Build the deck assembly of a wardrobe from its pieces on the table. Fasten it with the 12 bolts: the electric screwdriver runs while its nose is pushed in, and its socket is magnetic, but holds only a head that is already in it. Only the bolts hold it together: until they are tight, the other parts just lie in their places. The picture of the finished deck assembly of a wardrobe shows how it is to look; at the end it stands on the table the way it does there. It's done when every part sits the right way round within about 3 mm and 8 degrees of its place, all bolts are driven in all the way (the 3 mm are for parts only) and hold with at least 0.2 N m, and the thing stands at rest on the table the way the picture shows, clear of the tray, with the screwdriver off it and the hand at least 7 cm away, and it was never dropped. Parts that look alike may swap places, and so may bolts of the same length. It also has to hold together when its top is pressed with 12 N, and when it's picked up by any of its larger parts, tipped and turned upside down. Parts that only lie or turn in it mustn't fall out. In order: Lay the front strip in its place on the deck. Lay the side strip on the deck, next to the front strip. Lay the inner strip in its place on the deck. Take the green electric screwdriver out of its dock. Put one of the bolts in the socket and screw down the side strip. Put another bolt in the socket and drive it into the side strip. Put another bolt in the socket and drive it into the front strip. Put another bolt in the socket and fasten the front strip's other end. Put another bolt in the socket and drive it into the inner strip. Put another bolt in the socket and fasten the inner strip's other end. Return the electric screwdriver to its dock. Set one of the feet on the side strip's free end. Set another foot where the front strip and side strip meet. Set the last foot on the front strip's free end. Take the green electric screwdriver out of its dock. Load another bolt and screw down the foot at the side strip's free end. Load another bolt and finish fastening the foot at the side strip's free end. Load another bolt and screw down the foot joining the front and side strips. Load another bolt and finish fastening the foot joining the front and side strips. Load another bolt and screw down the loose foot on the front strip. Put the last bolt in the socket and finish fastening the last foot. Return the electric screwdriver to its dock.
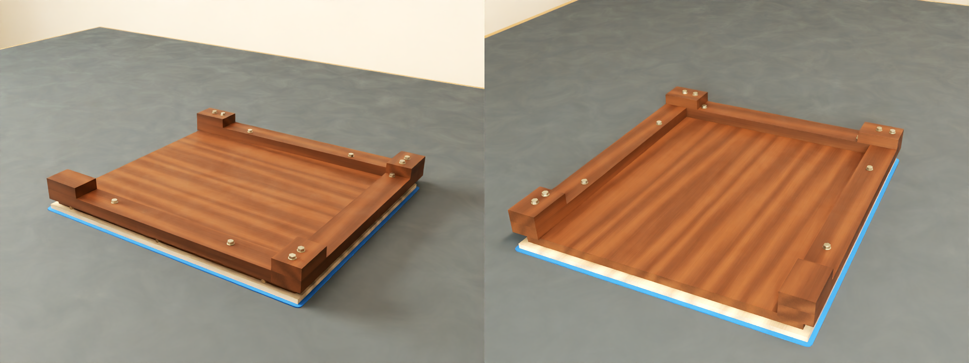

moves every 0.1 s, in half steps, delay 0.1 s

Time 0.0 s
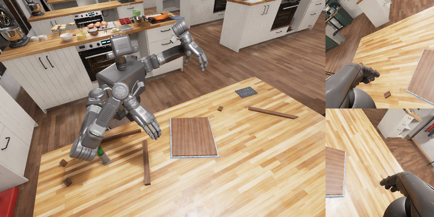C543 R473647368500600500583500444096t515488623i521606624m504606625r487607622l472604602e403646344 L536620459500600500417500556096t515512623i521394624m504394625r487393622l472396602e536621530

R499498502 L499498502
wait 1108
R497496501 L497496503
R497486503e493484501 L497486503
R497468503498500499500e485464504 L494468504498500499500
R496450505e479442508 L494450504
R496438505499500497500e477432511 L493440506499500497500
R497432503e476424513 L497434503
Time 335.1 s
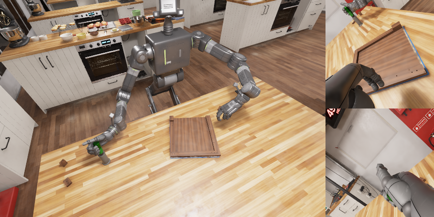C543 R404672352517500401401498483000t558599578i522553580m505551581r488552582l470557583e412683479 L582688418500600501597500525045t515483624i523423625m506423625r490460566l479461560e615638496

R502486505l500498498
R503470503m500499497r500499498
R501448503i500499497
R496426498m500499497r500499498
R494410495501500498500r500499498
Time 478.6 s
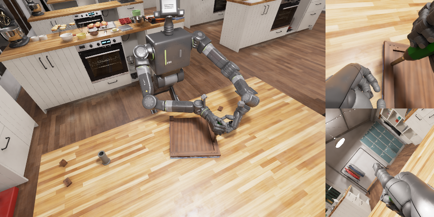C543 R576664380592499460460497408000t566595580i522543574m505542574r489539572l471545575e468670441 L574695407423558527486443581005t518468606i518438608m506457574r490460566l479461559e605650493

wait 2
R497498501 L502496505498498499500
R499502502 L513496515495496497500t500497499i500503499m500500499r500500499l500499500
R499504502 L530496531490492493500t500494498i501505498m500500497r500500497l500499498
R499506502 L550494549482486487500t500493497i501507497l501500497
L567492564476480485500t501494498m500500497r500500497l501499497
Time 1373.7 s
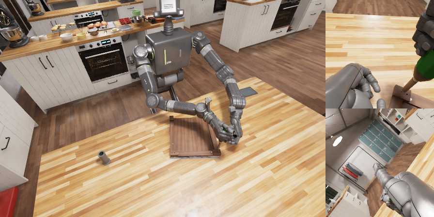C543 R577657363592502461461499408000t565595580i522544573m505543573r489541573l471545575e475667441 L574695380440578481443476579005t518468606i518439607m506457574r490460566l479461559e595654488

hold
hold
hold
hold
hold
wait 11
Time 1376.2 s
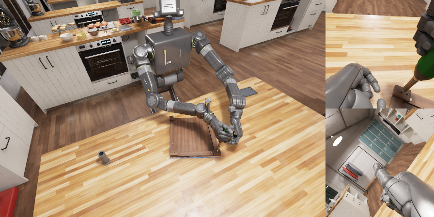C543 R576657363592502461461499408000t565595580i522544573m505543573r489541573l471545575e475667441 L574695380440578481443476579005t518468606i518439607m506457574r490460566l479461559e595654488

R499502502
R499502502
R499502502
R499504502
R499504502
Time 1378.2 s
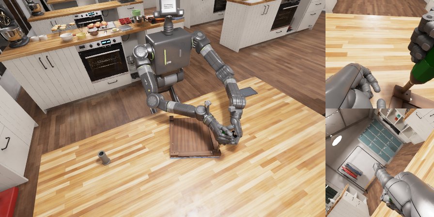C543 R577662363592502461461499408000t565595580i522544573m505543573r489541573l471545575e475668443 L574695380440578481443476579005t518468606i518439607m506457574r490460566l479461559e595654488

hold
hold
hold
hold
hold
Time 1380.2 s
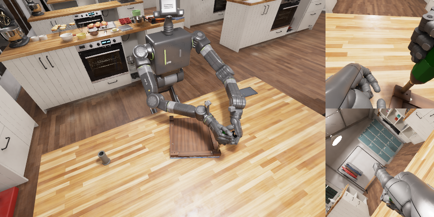C543 R577662363592502461461499408000t565595580i522544573m505543573r489541573l471545575e475668443 L574695380440578481443476579005t518468606i518439607m506457574r490460566l479461559e595654488

hold
hold
hold
hold
hold
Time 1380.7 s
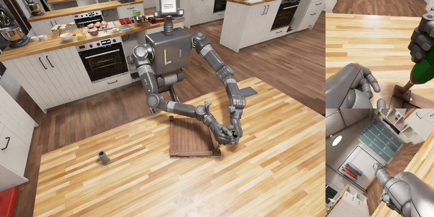C543 R577662363592502461461499408000t565595580i522544573m505543573r489541573l471545575e475668443 L574695380440578481443476579005t518468606i518439607m506457574r490460566l479461559e595654488

hold
hold
hold
hold
hold
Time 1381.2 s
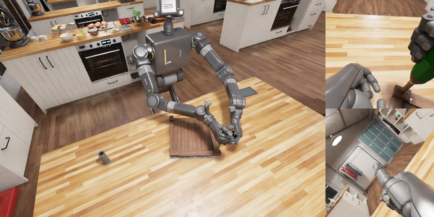C543 R577662363592502461461499408000t565595580i522544573m505543573r489541573l471545575e475668443 L574695380440578481443476579005t518468606i518439607m506457574r490460566l479461559e595654488

hold
hold
Lt500499500i500501500
R499498502 L504498511500496500500t500498499i500502499
R498502504 L510498522498488499500t501495498i501504498m500500498r500499498l500499498
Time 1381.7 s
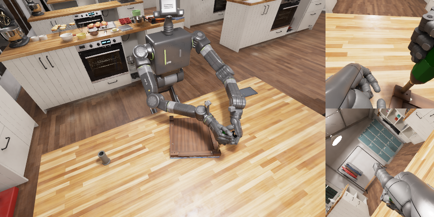C543 R577662363592502461461499408000t565595580i522544573m505543573r489541573l471545575e475668443 L574695380440578481443476579005t518468606i518439607m506457574r490460566l479461559e595654488

R498504504 L518498541499478497500t500493497i501506497m500500497r500500497l501500497
R499506502 L523498555497470497500i501505498m500500497r500500497l501500497
L531500567497462497500t499503502i499498502m500500502r500500502l500500502
R497508501 L534502570497460497500m500500502r500500502l500500502
L535502571497458497500
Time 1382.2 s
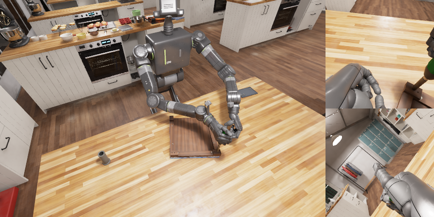C543 R577662363592502461461499408000t565595580i522544573m505543573r489541573l471545575e476668443 L579695389447579469429478567000t518461604i519444605m507457571r490460563l479461557e603659498

L535500571497458497500i500498501m500500501r500500501l500500501
Ri500500497 L534500570498458495500
L534500570498458495500e517520550
L534500570498458495500
R497506501 L534500570497458497500
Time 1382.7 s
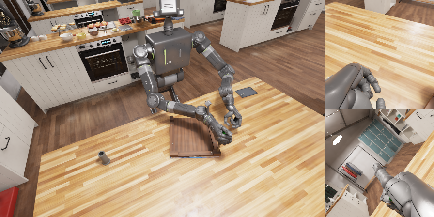C543 R577662363592502461461499408000t565595580i522544573m505543573r489541573l471545575e476668443 L588696405464579451409483539003t517466607i518440608m507457574r490460566l479461559e608667512

L536500569497458497500
R496506500 L536502569498458495500
L536502569498458495500
L533502568500458496500e499512530
R496506500 L534502569500458496500
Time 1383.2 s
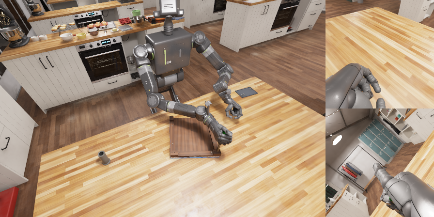C543 R577662363592503461461499408000t565595580i522544573m505543573r489541573l471545575e476668443 L598696421486579440401487506003t517466607i518440608m507457574r490460566l479461559e609671523

L534504566498458495500
R496508500 L534504566498456495500
L534502566497456497500
L532500565497456497500e497510521
L533502563498458495500
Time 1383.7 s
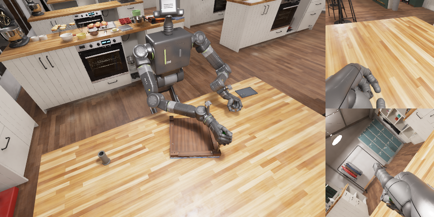C543 R577663363592503461461499408000t565595580i522544573m505543573r489541573l471545575e476668443 L607697437510577437405490472003t517466607i518440608m507457574r490460566l479461559e608675530

L533504563498458495500
L534504566498458495500e476526524
L534504569500460496500e469532530
L536504569502464496500e453544536
L546504572507478499500e454540547
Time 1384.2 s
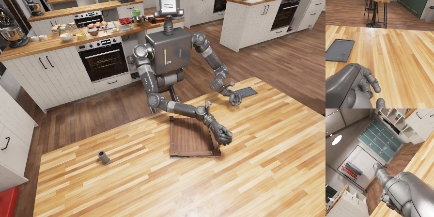C543 R577663363592503461461499408000t565595580i522544573m505543573r489541573l471545575e476668443 L617698453534575443419492441003t517466607i518440608m507457574r490460566l479461559e605679536

R496508500 L555504576514492502500e471526564
L565504583524508505500
R495508502 L572504588528520506500
L572506588532526508500
R496508500 L571504585532528508500e557438597
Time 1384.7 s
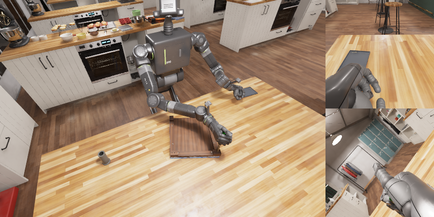C543 R577663363592503461461499408000t565595580i522544573m505543573r489541573l471545575e476668443 L631700472534583455422499438003t517466607i518440608m507457574r490460566l479461559e603681552

L569504585532528508500
L569504585531526510500
L570506583531526510500e541412583
L573506582531526510500
L572508584532528508500
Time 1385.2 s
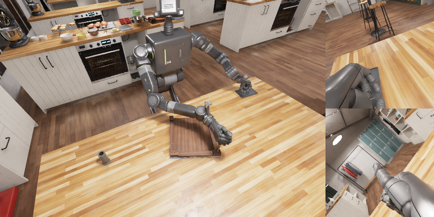C543 R577663363592503461461498408000t565595580i522544573m505543573r489541573l471545575e476668443 L648702493519594472410506458003t517466607i518440608m507457574r490460566l479461559e615664574

L572508584531526510500
R496508500 L569506580531526510500
L563504573529524509500
L548502557523520506500e506450525
L534500540516514503500
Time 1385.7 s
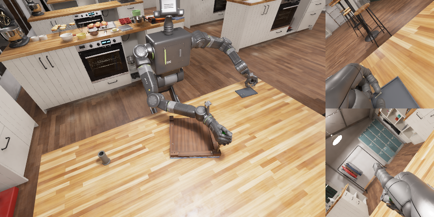C543 R577663363592503461461498408000t565595580i522544573m505543573r489541573l471545575e476668443 L664704513507600494402506480003t517466607i518440608m507457574r490460566l479461559e620644588

R495508497 L518498519
hold
R496510498 L500498500
hold
hold
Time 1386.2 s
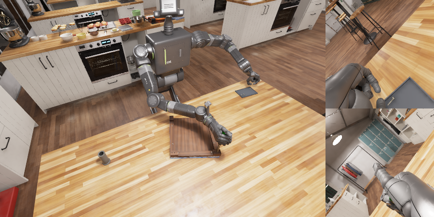C543 R577663363592502461461498408000t565595580i522544573m505543573r489541573l471545575e476668443 L669705518506600500401506487003t517466607i518440608m507457574r490460566l479461559e620640590

hold
hold
R496508500
hold
hold
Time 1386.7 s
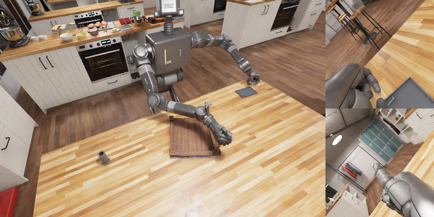C543 R577663363592503461461498408000t566595580i522544573m505543573r489541573l471545575e476668443 L669705519506600500401506487003t517466607i518440608m507457574r490460566l479461559e620640590

R496510498
hold
hold
hold
R496508500
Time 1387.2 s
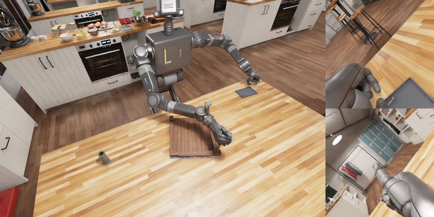C543 R577664363592503461461498408000t566595580i522544573m505543573r489541573l471545575e476669443 L669705519506600500401506487003t517466607i518440608m507457574r490460566l479461559e620640590

hold
hold
R496510498
hold
hold
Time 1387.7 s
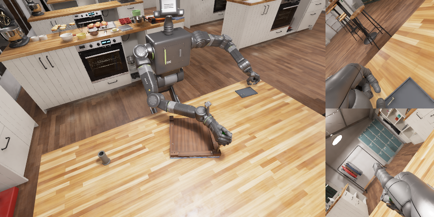C543 R577664363592503461461498408000t566595580i522544573m505543573r489541573l471545575e476669443 L669705518506600500401506487003t517466607i518440608m507457574r490460566l479461559e620640590

hold
hold
hold
hold
hold
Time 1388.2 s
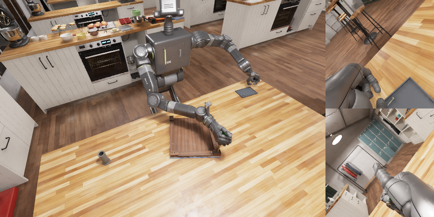C543 R577664363592503461461498408000t566595580i522544573m505543573r489541573l471545575e476669443 L669705519506600500401506487003t517466607i518440608m507457574r490460566l479461559e620640590

Ri500500496m500500496r500500497
hold
hold
hold
hold
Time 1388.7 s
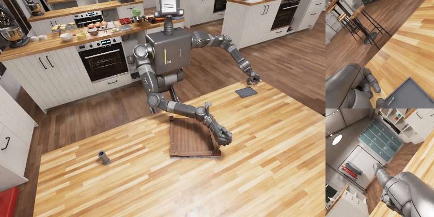C543 R577664363592503461461499408000t566595580i522543572m505543573r489541572l471545575e476669443 L669705519506600500401506487003t517466607i518440608m507457574r490460566l479461559e620640590

hold
R494510499
hold
hold
hold
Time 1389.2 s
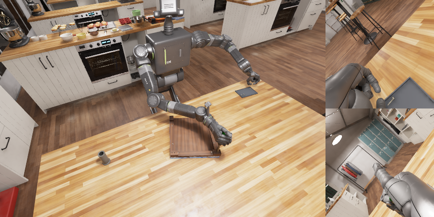C543 R577664363592503461461499408000t566595580i522543572m505543573r489541572l471545575e476669444 L669705519506600500401506487003t517466607i518440608m507457574r490460566l479461559e620640590

hold
hold
hold
hold
hold
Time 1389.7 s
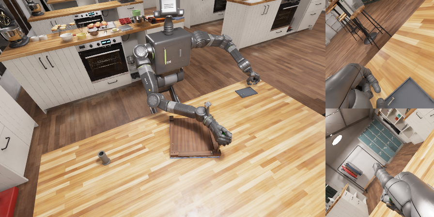C543 R577664363592503461461499408000t566595580i522543572m505543573r489541572l471545575e476669444 L669705519506600500401506487003t517466607i518440608m507457574r490460566l479461559e620640590

hold
hold
hold
hold
hold
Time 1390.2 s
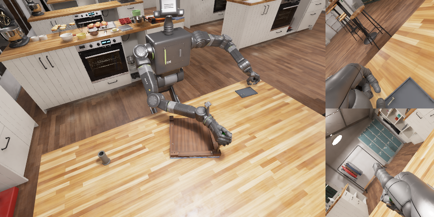C543 R577664363592503461461499408000t566595580i522543572m505543573r489541572l471545575e476669444 L669705519506600500401506487003t517466607i518440608m507457574r490460566l479461559e620640590

hold
hold
hold
hold
hold
